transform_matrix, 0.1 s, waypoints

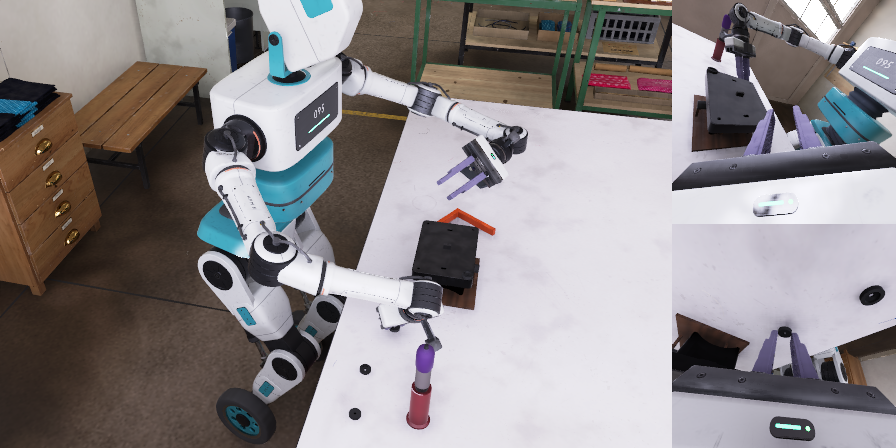R 460 -216 791, -40 42 -82, -71 -70 -1, 24. L 438 143 936, -38 -91 -18, -73 18 66, 34. Base. Camera 853 -1211 1883, -38 70 -61, 88 48 0
right matrix: 0.579 -0.712 -0.397 0.460 -0.575 -0.702 0.419 -0.216 -0.577 -0.014 -0.817 0.791; gripper: 0.024
left matrix: 0.563 -0.733 -0.382 0.438 -0.381 0.180 -0.907 0.143 0.733 0.656 -0.178 0.936; gripper: 0.034
base: 0.000 0.000 0.000

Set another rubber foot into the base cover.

right matrix: 0.615 -0.684 -0.392 0.457 -0.436 -0.709 0.555 -0.184 -0.658 -0.170 -0.734 0.866; gripper: 0.020
left matrix: 0.548 -0.813 -0.196 0.435 -0.095 0.173 -0.980 0.108 0.831 0.556 0.017 0.986; gripper: 0.039
base: 0.000 0.000 -0.001
